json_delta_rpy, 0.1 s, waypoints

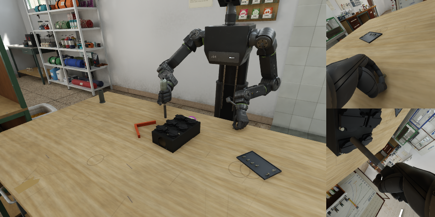R 665 -124 218, 96 -26 -10, 24 96 -16, 0, tips 30 53 86, 16 29 61, 5 26 63, -7 22 60, -18 23 59. L 361 182 -2, 22 -26 -94, -76 -65 0, 0, tips 15 -33 90, 16 -45 91, 5 -37 57, -8 -35 50, -18 -34 45. Base. Camera 1338 426 577, -72 -55 -42, -59 81 -5

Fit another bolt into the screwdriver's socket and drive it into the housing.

{"right": {"position": {"x": -0.2, "y": 0.7, "z": 0.5}, "rotation": {"roll": 0.0, "pitch": 0.5, "yaw": 0.0}, "thumb": {"thumb_x": -2.0, "thumb_y": 4.0, "thumb_z": -2.1}, "index": {"index_x": -0.7, "index_y": 7.8, "index_z": -16.2}, "middle": {"middle_x": -1.0, "middle_y": 12.0, "middle_z": -16.1}, "ring": {"ring_x": -1.7, "ring_y": 14.7, "ring_z": -15.0}, "little": {"little_x": -1.3, "little_y": 11.1, "little_z": -21.7}}, "left": {"position": {"x": -0.3, "y": -0.2, "z": 0.6}, "rotation": {"roll": 0.1, "pitch": 0.0, "yaw": -0.4}, "thumb": {"thumb_x": -0.3, "thumb_y": -3.3, "thumb_z": -0.7}, "index": {"index_x": 0.5, "index_y": 2.6, "index_z": -1.3}, "middle": {"middle_x": -0.1, "middle_y": -0.2, "middle_z": -0.9}, "ring": {"ring_x": -0.4, "ring_y": 0.4, "ring_z": -1.7}, "little": {"little_x": 0.8, "little_y": 0.2, "little_z": -1.8}}, "base": {"forward": 0.2, "left": 0.4, "turn_left": 0.0}}
